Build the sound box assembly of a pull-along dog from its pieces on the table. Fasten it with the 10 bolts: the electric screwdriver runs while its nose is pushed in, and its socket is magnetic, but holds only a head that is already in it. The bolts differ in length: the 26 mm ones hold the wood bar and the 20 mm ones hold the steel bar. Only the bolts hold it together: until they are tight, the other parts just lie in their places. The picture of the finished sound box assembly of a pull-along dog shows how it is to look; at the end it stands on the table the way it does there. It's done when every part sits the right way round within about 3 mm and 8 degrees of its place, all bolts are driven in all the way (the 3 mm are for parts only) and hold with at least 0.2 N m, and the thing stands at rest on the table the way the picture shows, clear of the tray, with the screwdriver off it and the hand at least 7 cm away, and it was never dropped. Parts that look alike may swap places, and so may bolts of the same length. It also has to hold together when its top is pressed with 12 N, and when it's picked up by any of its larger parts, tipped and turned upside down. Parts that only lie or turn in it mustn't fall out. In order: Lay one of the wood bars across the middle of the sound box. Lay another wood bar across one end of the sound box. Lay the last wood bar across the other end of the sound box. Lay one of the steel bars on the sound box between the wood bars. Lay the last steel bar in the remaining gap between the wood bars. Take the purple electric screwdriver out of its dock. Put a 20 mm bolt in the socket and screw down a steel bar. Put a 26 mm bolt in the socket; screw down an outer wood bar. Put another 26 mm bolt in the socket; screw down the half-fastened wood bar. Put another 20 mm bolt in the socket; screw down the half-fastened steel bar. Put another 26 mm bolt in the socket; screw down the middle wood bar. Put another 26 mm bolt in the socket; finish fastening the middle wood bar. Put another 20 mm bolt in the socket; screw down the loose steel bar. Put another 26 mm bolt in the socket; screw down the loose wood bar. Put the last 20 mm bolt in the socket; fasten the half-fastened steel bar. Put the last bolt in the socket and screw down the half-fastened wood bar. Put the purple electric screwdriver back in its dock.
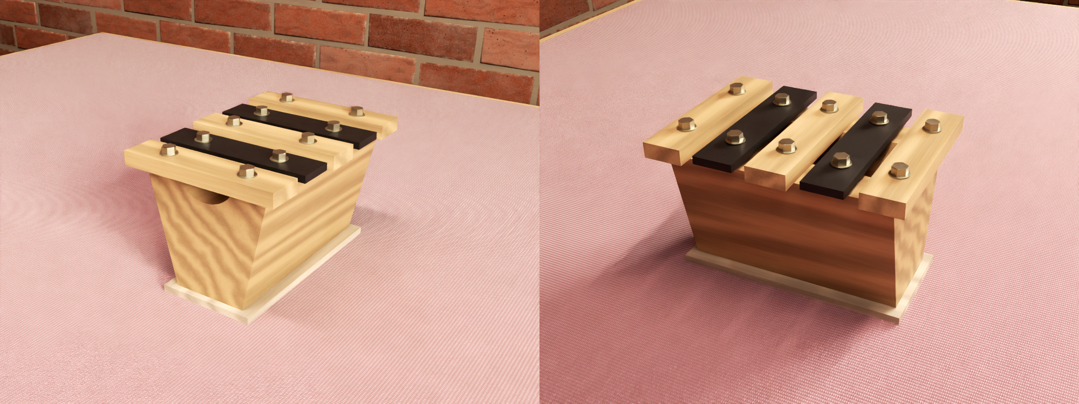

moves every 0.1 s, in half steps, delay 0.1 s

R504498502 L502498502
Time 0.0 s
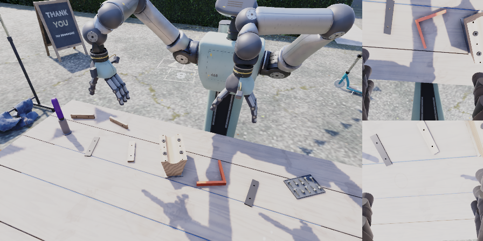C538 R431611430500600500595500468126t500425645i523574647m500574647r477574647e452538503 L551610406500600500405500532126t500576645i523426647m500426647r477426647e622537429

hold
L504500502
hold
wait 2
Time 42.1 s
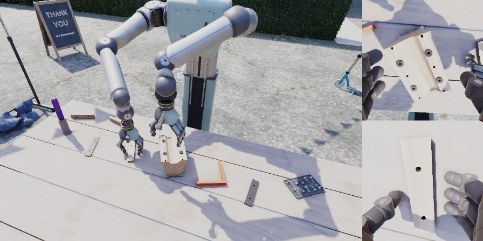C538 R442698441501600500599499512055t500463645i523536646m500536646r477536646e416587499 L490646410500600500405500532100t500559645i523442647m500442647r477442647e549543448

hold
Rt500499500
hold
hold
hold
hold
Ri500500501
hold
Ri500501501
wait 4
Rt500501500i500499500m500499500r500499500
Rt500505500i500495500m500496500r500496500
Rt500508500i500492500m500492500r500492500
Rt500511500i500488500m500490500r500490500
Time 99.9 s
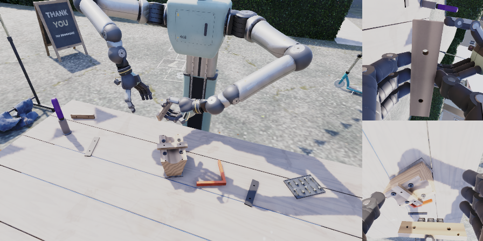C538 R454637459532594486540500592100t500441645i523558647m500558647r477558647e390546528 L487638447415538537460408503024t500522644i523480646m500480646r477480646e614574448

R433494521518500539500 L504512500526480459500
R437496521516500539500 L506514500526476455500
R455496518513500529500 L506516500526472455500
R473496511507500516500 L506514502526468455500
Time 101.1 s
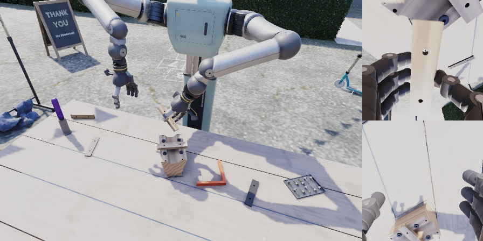C538 R437637464500600500540500592100t500441645i523558647m500558647r477558647e398535520 L491649446455587519438484423024t500522644i523480646m500480646r477480646e595560441

Re500502498 L504516502506454464500
L506518500504452464500
R502498504 L508518500502450466500
L504514502499450468500e428490503
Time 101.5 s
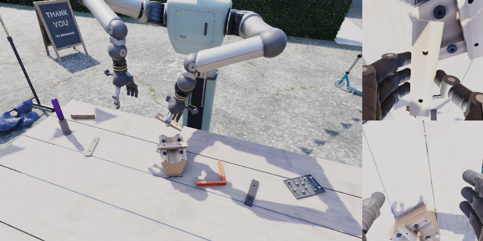C538 R437637464501600500540500592100t500441645i523558647m500558647r477558647e398536520 L492654445475596510467501406024t500522644i523480646m500480646r477480646e582558440

L506520504497452470500
L504520504493454472500
L502522502493462478500
L504526504497474486500
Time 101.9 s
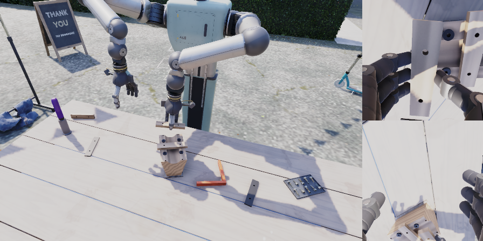C538 R437636465501600500540500592100t500441645i523558647m500558647r477558647e398536521 L493658445494600502502502400024t500522644i523480646m500480646r477480646e567557441

L506524502498484492500
L506520502498494496500
L504514502498498498500
L502508502
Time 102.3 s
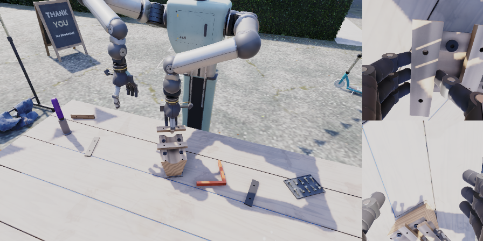C538 R437636464501600500540500592100t500441645i523558647m500558647r477558647e398536521 L493664445500600500512500401024t500522644i523480646m500480646r477480646e561561442

hold
hold
hold
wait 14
L502502500
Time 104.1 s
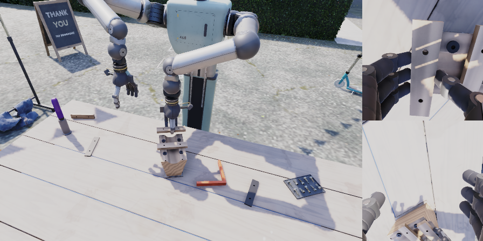C538 R437636465501600500540500592100t500441645i523558647m500558647r477558647e398536521 L493664445500600500513500401024t500522644i523480646m500480646r477480646e560561442

L500508500
L500514500502500502500t500471487
L500518500
L502518498
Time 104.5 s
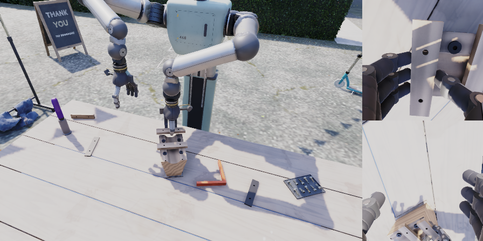C538 R437636465501600500540500592100t500441645i523558647m500558647r477558647e398536521 L493667445499600501513501401024t500522644i523480646m500480646r477480646e560563442

L502514500
L502508502r500518493
L502504502
hold
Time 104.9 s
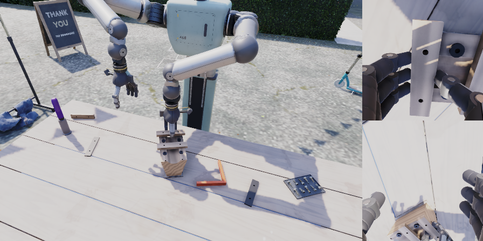C538 R437636465501600500540500592100t500441645i523558647m500558647r477558647e398536521 L493670445499600501513501401024t500522644i523480646m500480646r477480646e559565442

hold
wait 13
L502500502502500500500
hold
L502502502502498500500
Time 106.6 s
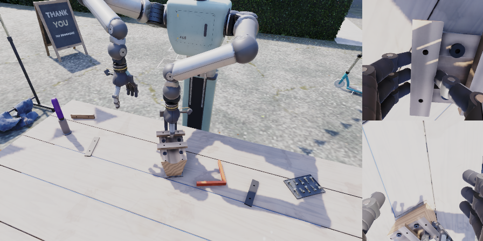C538 R437636465501600500540500592100t500441645i523558647m500558647r477558647e398536521 L493670445499600501513501401024t500522644i523480646m500480646r477480646e559565442

L502504502
L502504502
L504502502
L504502502
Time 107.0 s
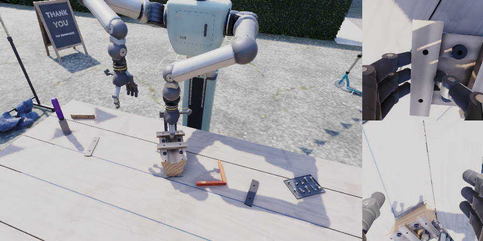C538 R437636465501600500540500592100t500441645i523558647m500558647r477558647e398536521 L493671445499600502514502401024t500522644i523480646m500480646r477480646e559566442

L504504502
L502504502
L500502502i500516494m500517493r500517493
L500502500
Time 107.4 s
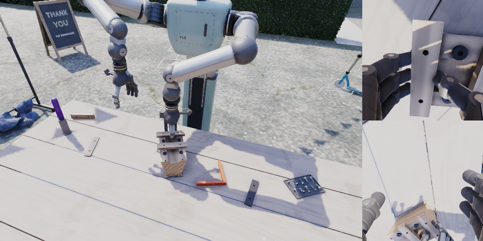C538 R437636465501600500540500592100t500441645i523558647m500558647r477558647e398536521 L493672445499600502513502401021t500520644i523482646m500482646r477482645e559566442

L502502498
Lt500472485m500515495r500515495
L504500500i500515495
L504500502
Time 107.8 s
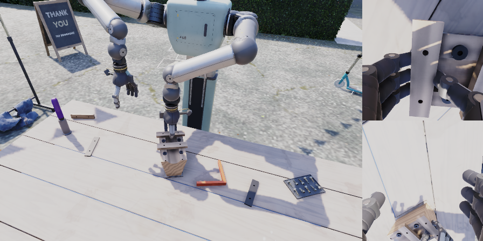C538 R437636465501600500540500592100t500441645i523558647m500558647r477558647e398536521 L493672445499600502513502401019t500519643i523483645m500482645r477482645e559567442

hold
Lt500473486i500516494m500516494r500516494
hold
hold
Le512552501
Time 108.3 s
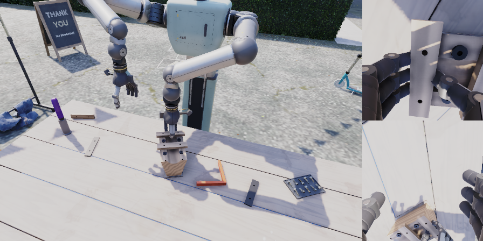C538 R437636465501600500540500592100t500441645i523558647m500558647r477558647e398536521 L493672445499600502513502401019t500518643i523482646m500482646r477482646e559567442

hold
Lr500517494
hold
L502500502
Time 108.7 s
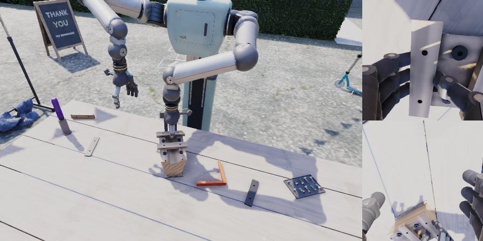C538 R437636464501600500540500592100t500441645i523558647m500558647r477558647e398536521 L493672445499600502513502401019t500518643i523482646m500482646r477482646e561573442

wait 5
Lm500517494
Lt500478490i500513495m500513495r500514495
Lt500491497i500505499m500505499r500505499
Lt500501500i500499500m500499500r500499500
hold
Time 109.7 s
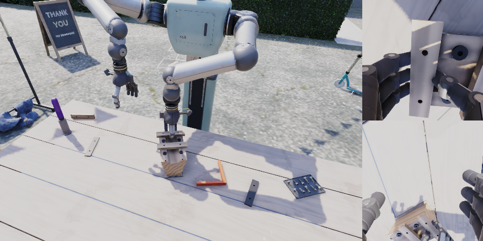C538 R437636465501600500540500592100t500441645i523558647m500558647r477558647e398536521 L493672445499600502513502401020t500519643i523482646m500482646r477482646e561573442

Li500499500m500499500r500499500
Lt500500499i500499500m500499500r500499500
Lt500502500i500498500m500498500r500498500
Lt500507500i500492500m500492500r500493500
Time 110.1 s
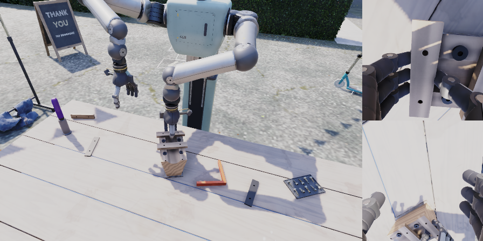C538 R437636464501600500540500592100t500441645i523558647m500558647r477558647e398536521 L493672445499600502513502401024t500521643i523480646m500480646r477480646e561573442

Lt500510501i500491500m500491500r500491500
hold
Lt500505501
Lt500503501
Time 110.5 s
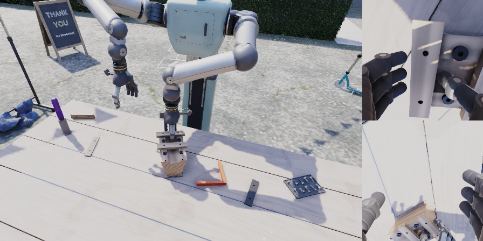C538 R437636465501600500540500592100t500441645i523558647m500558647r477558647e398536521 L493672445499600502513502401041t500529644i523471646m500471646r477471646e561573442

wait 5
L502496502
L504492502e494486500
L506484502
L508474500t500502500i500498500m500498500r500498500e500468498
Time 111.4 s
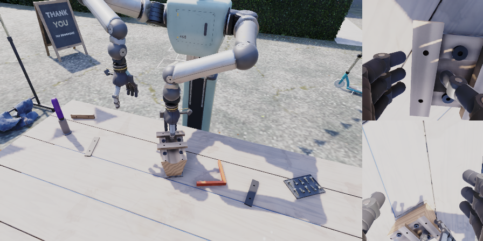C538 R437636464501600500540500592100t500441645i523558647m500558647r477558647e398536521 L493671445499600502514502401043t500531645i523471646m500470646r477470646e561572442

Re502508500 L516462503t500505500i500494500m500494500r500495500e506450496
L524452503t500508500i500492500m500492500r500492500
R502498502 L532450505e528460495
Re502498496 L532452505
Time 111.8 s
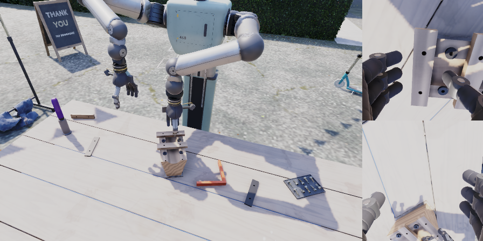C538 R437637465501600500540500592100t500441645i523558647m500558647r477558647e398536521 L496663445499600502514502401054t500536645i523465646m500465646r477465646e564563441

L526470505e518474499
Re502508500 L518486505
L506490500e498482502
hold
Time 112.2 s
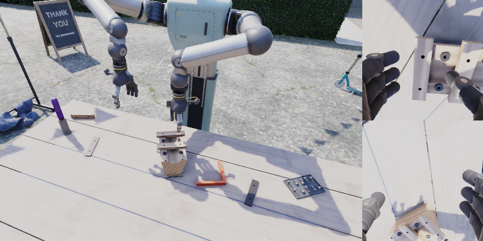C538 R437637464501600500540500592100t500441645i523558647m500558647r477558647e398535520 L501657446499600502514502401059t500539645i523463646m500463646r477462646e569557441

hold
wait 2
L502498502
hold
hold
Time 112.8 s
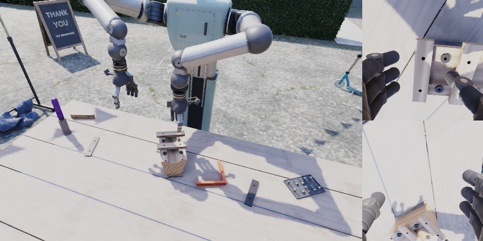C538 R437636464501600500540500592100t500441645i523558647m500558647r477558647e398535520 L501657446499600502513502401059t500539645i523463646m500462646r477462646e569555441

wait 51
R502500504500502500500
R491504512500512500500
R477512525500526500500
R458522540500544500500
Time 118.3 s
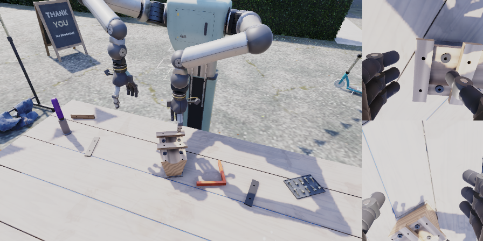C538 R436637465501600500543500590100t500441645i523558647m500558647r477558647e397536521 L501657446499600502514502401059t500539645i523463646m500462646r477462646e569556441

R442532553500562500500
R433536559500570500500
R431540563500576500500e463534570
R433540563500578500500
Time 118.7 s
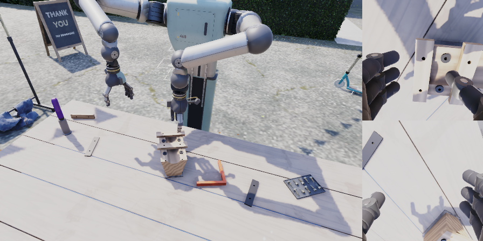C538 R424644475501600500576499564100t500441645i523558647m500558647r477558647e389543534 L501657446499600502513502401059t500539645i523463646m500462646r477462646e569556441

R433540563500580502500
R429542565500578502500
R427542563500576500500
R425544565500578500500
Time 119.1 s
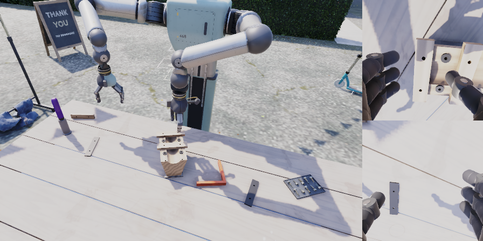C538 R409653489501600499599500511100t500441645i523558647m500558647r477558647e382551551 L501657446499600502514502401059t500539645i523463646m500462646r477462646e569555441

R425544567500578502500
R429542569500578502500e499546576
R433540567500578500500
R433536563500576500500
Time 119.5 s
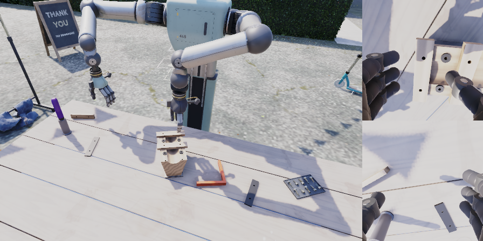C538 R392663503500600499588499453100t500441645i523558647m500558647r477558647e381561570 L501657446499600502513502401059t500539645i523463646m500462646r477462646e569556441

R431536559500576500500
R431538561502576502500
R433538559500574502500
R444534552500564502500
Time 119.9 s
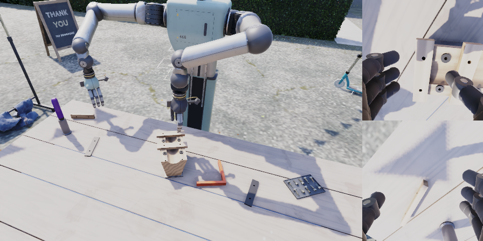C538 R377672517500600500548500412100t500441645i523558647m500558647r477558647e382566582 L501657446499600502514502401059t500539645i523463646m500462646r477462646e569556441

R456530542500550500500
R473518527500532500500
R485506515500518502500
R496500506
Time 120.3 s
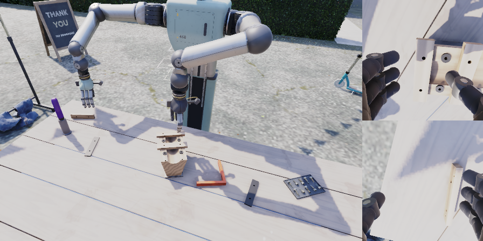C538 R366679526500600500510500401100t500441645i523558647m500558647r477558647e383568587 L501657446499600502513502401059t500539645i523463646m500462646r477462646e569556441

R500498502
R502498500500500500500
hold
hold
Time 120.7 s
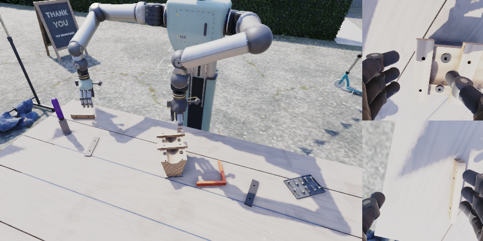C538 R365679526500600500507500400100t500441645i523558647m500558647r477558647e383568587 L501657446499600502514502401059t500539645i523463646m500462646r477462646e569556441

hold
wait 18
R502498498t500504500i500497500m500497500r500498500
R502502490t500507500i500493500m500493500r500494500
R503508482500502500500t500510500i500490500m500490500r500491500
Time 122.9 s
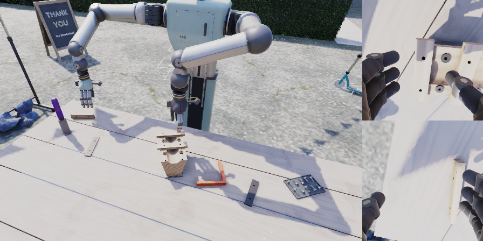C538 R365679526500600500507500400099t500441645i523557647m500557647r477557647e383568586 L501657446499600502514502401059t500539645i523463646m500462646r477462646e569556441

R503512472t500510500i500489500m500489500r500489500
R502516466500504500500i500489500m500489500r500489500
R502518464500504500500t500505500i500489500m500489500r500489500
R504518466500504500500t500505500i500489500m500488500r500489500
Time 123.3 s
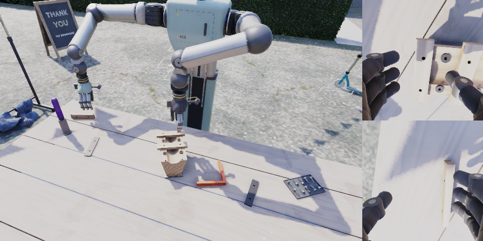C538 R365682520500600500505500400077t500451645i523545647m500545646r477546647e382567579 L501657446499600502514502401059t500539645i523463646m500462646r477462646e569556441

R504520466t500507500i500488500m500488500r500488500
R501522468498504502500t500508500i500488500m500488500r500488500e498512458
R503520474t500509500i500495500m500495500r500495500
R503520482500502500500t500510500i500495500m500496500r500495500
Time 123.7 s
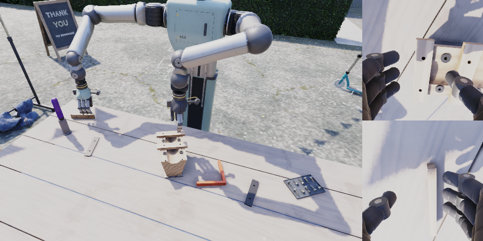C538 R365687513500600500503500400057t500457645i523532647m500531647r477532647e381568569 L501657446499600502513502401059t500539645i523463646m500462646r477462646e569556441

R503520488t500511500m500498500
R502520496t500503499m500497499r500496499
R502518498t500512497i500492498m500492498r500491498
R502514502t500521493i500488497m500488497r500488497
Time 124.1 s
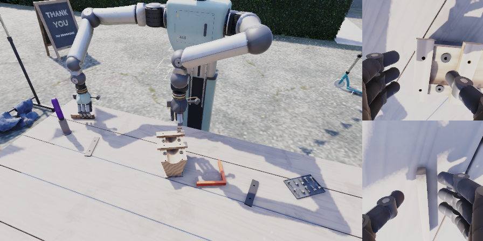C538 R366692509500600500502500400043t500467645i523527647m500528646r477528647e381570563 L501657446499600502513502401059t500539645i523463646m500462646r477462646e569556441

R502506502
R502502502t500497502i500506502m500505502r500506502
Rt500489504r500509502
Ri500509502
